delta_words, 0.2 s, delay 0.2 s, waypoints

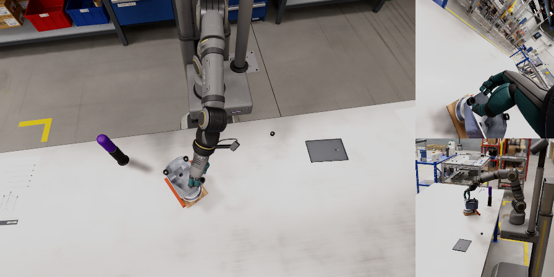R -52 703 224, 0 100 0, -52 0 -85, 30, tips 13 18 105, 20 60 106, 6 61 106. Base. Camera 870, -4 89 46, 100 4 0

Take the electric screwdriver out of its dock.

R left 1 up 4 tipaway 0t500500500i500500500m500500500 B500499500
